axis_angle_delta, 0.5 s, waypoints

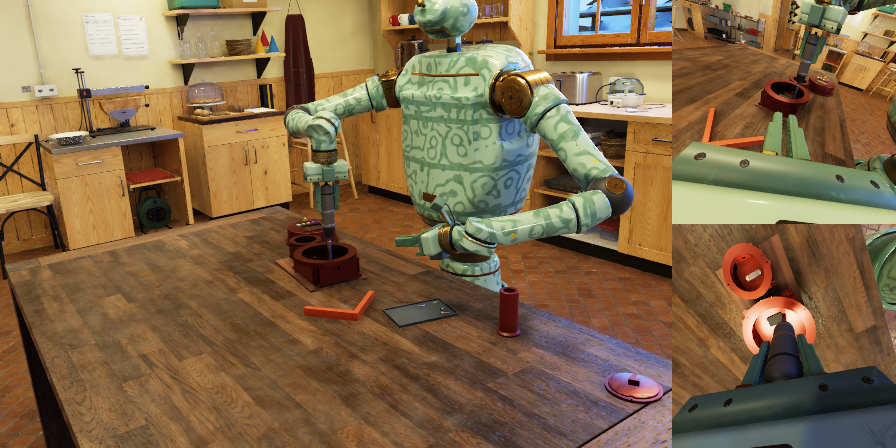R 399 -133 189, 1 -1 -100, -94 33 -2, 36. L 377 158 156, 25 -94 -22, -97 -26 0, 7. Base. Camera 1233 1223 615, -51 -81 -29, -83 55 -6

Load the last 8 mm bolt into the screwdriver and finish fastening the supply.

right position: 0.0 0.0 -0.2; rotation: 0.96 -0.18 0.20 0.1; gripper: 2.6
left position: 0.0 0.0 0.0; rotation: 0.94 0.35 -0.02 0.2; gripper: 0.9
base: 0.0 0.0 0.0
